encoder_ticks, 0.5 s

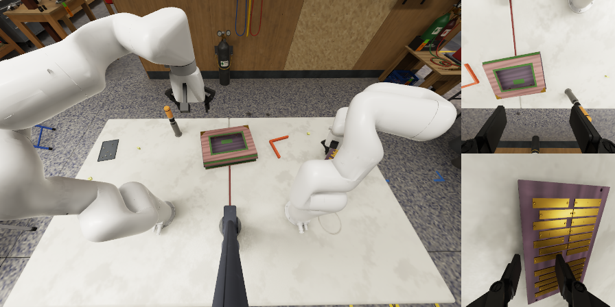R joints -3 16 -31 136 -18 35 25, 383 -603 38, -21 -23 -95, -64 -70 31, 52. L joints 52 -21 -15 111 -5 90 -142, 368 132 390, 0 0 -100, 0 100 0, 89. Camera -91 -1 794, 53 -1 -85, -1 -100 0
2014,2229,1700,3596,1849,2445,2327,52,2642,1806,1876,3306,1986,3072,434,89

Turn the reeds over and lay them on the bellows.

2012,2236,1702,3597,1851,2434,2327,53,2642,1807,1876,3305,1986,3072,434,89
